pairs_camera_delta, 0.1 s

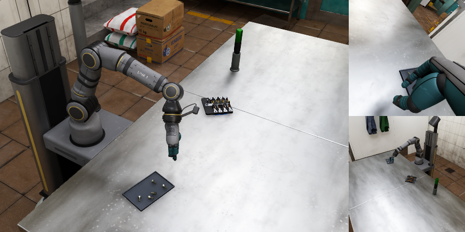R 5 133 1272, 8 79 61, -18 62 -77, 10, tips 13 23 104, 13 55 105, 6 37 62. Base. Camera 949, 1 -79 -61

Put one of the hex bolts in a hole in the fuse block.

position x=-30 y=+43 z=-36 rotation rx=-0.7 ry=+13.7 rz=+9.0 grip=+1 thumb thumb_x=+0 thumb_y=+0 thumb_z=+0 index index_x=+0 index_y=+0 index_z=+0
